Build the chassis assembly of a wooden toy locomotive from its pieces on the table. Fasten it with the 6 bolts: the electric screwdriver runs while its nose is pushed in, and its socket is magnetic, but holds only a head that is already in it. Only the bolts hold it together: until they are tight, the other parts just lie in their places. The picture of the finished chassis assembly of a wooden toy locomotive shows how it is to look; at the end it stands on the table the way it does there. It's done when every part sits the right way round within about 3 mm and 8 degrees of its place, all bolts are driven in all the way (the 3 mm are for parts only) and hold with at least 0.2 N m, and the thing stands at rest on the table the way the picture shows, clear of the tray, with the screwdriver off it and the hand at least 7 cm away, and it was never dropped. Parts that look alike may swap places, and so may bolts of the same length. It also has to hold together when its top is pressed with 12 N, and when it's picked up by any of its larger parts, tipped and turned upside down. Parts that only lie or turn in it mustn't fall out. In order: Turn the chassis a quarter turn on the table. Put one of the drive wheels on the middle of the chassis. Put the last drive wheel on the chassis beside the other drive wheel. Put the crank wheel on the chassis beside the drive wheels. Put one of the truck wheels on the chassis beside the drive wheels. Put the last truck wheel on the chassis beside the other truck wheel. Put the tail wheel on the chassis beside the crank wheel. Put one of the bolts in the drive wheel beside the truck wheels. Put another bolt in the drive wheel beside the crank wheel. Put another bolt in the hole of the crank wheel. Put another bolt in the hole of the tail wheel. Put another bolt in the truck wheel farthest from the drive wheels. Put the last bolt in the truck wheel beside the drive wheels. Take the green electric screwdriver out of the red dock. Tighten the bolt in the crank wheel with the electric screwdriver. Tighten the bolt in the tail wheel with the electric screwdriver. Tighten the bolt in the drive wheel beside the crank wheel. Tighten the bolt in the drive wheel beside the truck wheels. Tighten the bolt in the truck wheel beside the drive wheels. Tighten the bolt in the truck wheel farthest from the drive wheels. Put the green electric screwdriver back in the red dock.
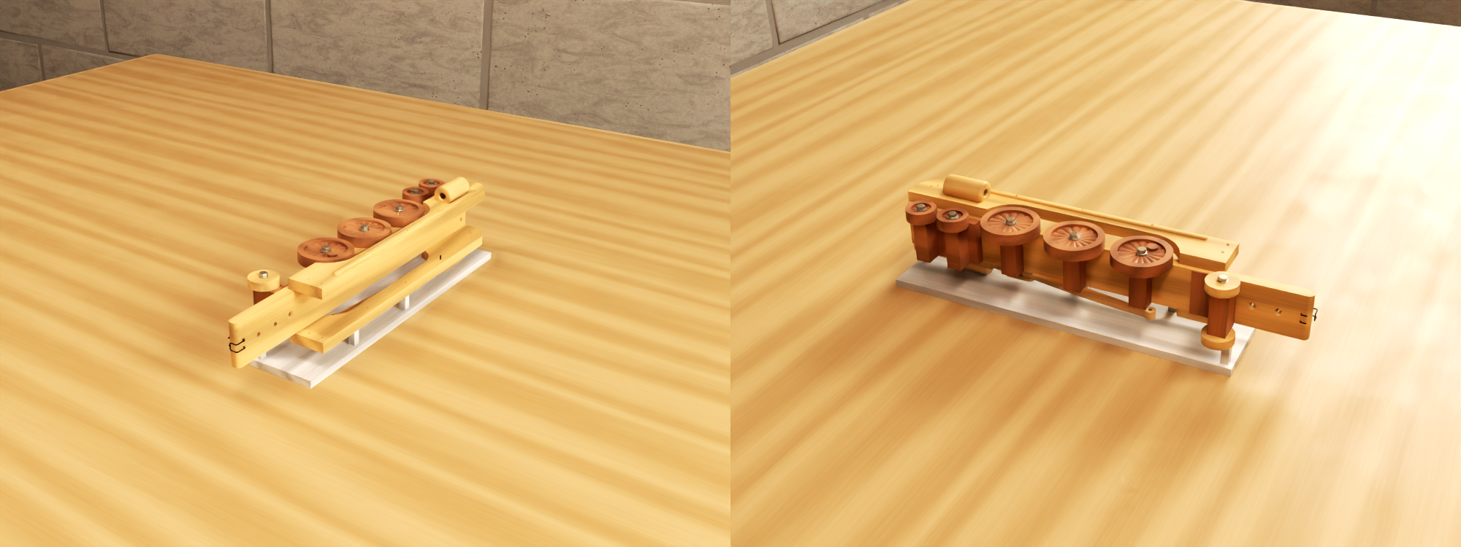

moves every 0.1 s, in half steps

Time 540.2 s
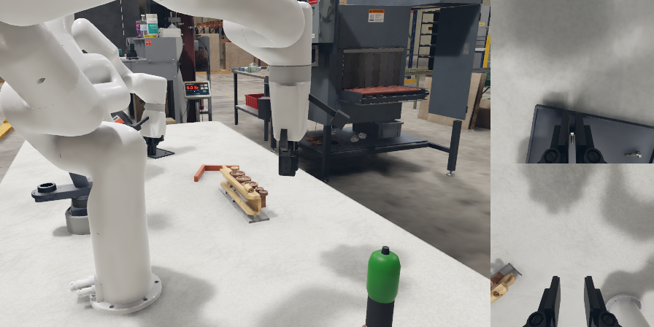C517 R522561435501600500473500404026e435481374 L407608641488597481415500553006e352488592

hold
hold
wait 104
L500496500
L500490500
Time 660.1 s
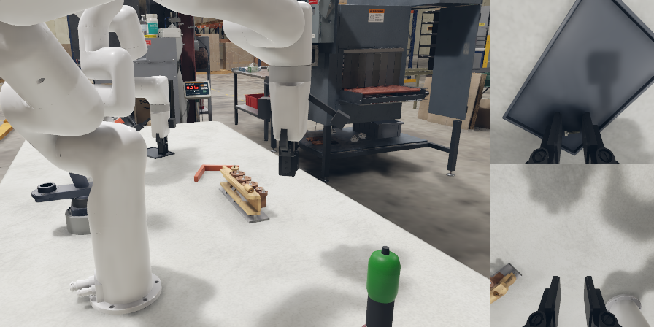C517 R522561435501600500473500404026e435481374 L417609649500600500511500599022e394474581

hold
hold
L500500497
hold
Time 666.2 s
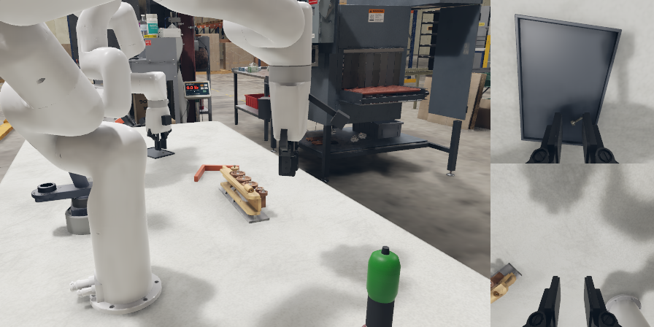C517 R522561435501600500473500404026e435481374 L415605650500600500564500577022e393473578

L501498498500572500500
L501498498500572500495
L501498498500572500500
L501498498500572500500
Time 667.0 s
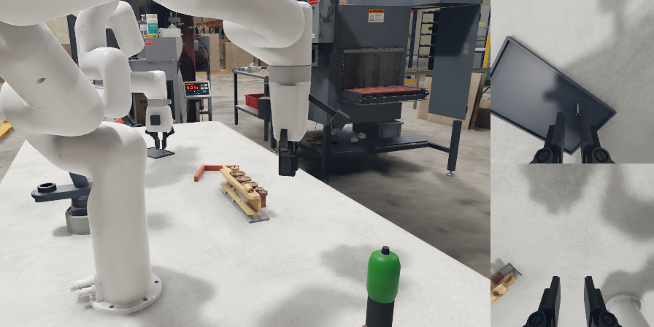C517 R522561435501600500473500404026e435481374 L415604649500600500599500489017e392473577

L501498498500572500500
L501498498500572500500
L502498497500572500500
L501500496500570500500
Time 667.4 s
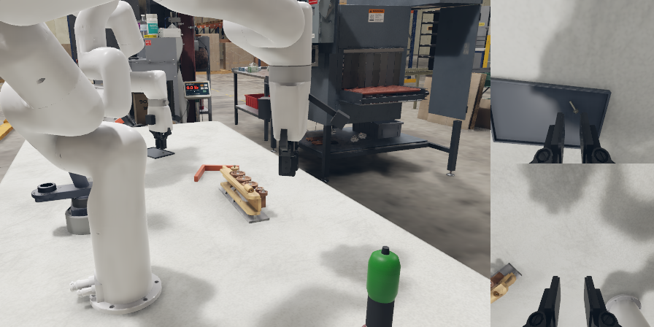C517 R522561435501600500473500404026e435481374 L416604649500600500576500436017e392473576

L501498496500572500500
L500496497500570500500
L501496498500570500500
L500498497499570502500
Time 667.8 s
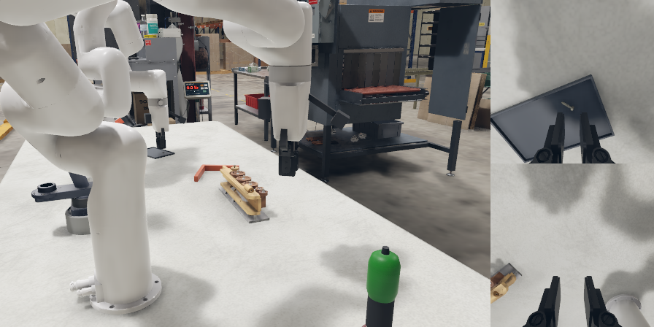C517 R522561435501600500473500404026e435481374 L416603648500600500540500408017e391473575

L500498497499574502500
L501498498500572500500
L501498498500572500500
L502498497500570500500
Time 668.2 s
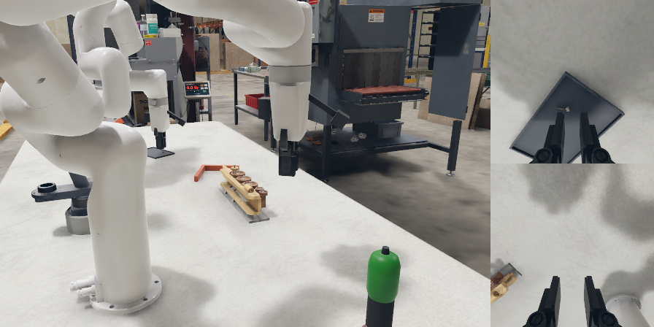C517 R522561435501600500473500404026e435481374 L416603648500600500482500402017e391473575

L501496498500572500500
L501498498500572500500
L501498498500572500500
L502500497500572500500
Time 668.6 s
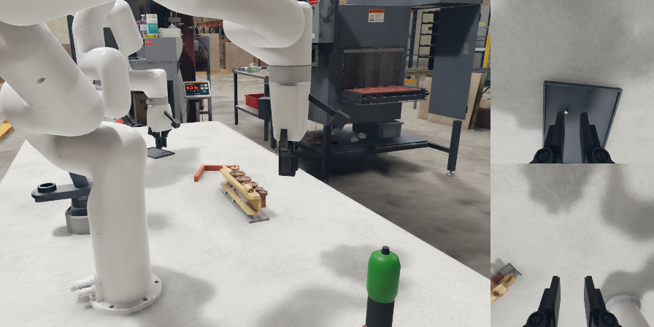C517 R522561435501600500473500404026e435481374 L416602647500600500435500424017e391472574

L501498498500572500500
L501498498500572500500
L503496500500572500500
L502498497500568500500
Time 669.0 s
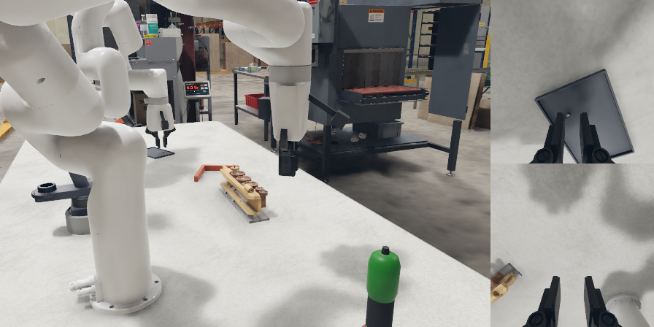C517 R522561435501600500473500404026e435481374 L417602647500600500405500468017e390472573

L501498498500562500500
L498498499500552500500
L500500500500536500500
L500500500500522500500
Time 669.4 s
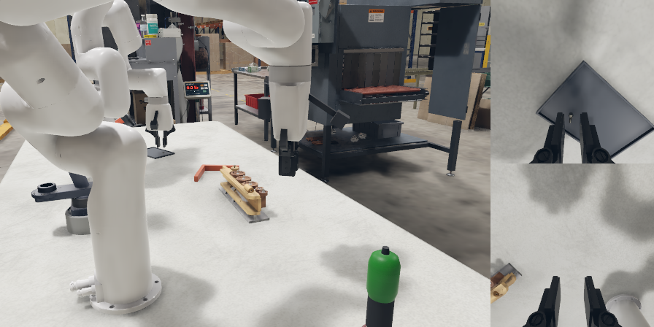C517 R522561435501600500473500404026e435481374 L417602647500600500400500505017e390472573

hold
hold
hold
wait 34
L501502498500500500495
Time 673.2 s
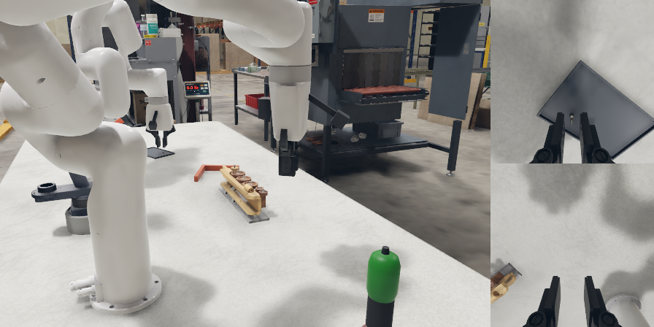C517 R522561435501600500473500404026e435481374 L417602647500600500400500509017e390472573

L501506498
L501514498500502500500
L500522500500502500506
L500524497
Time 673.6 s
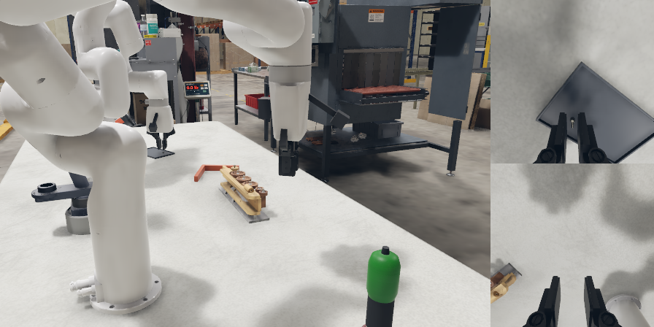C517 R522561435501600500473500404026e435481374 L417604646500600500400500510012e392473575

L501522498
L500518500500502500500
L500512500
L500506500500500500500
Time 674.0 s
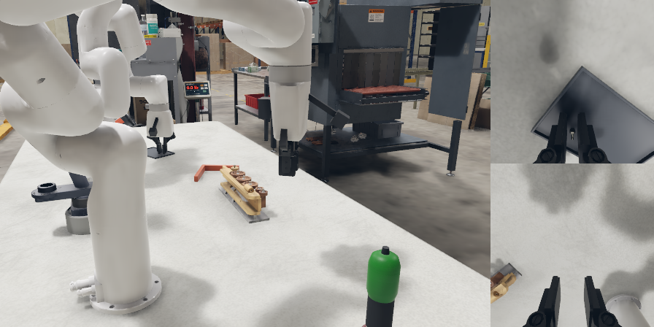C517 R522561435501600500473500404026e435481374 L417608646500600500401500511012e394473578

hold
hold
hold
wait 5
L500502500
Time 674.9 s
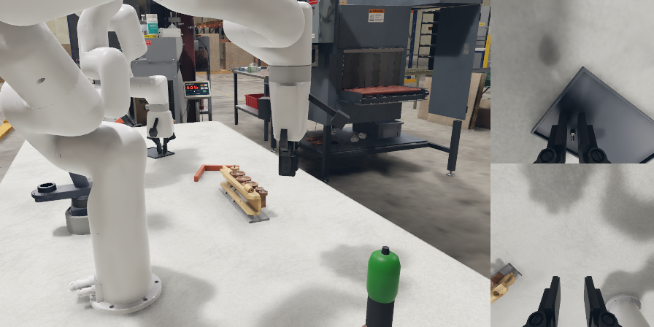C517 R522561435501600500473500404026e435481374 L417608646500600500401500510012e394473578

L500504500
hold
L500502500
L500502500
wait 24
L500502500500500500494
hold
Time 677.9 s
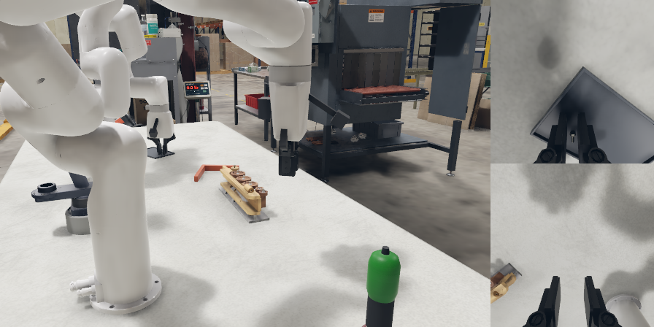C517 R522561435501600500473500404026e435481374 L417609646500600500401500510012e395474579

hold
hold
hold
L498500499
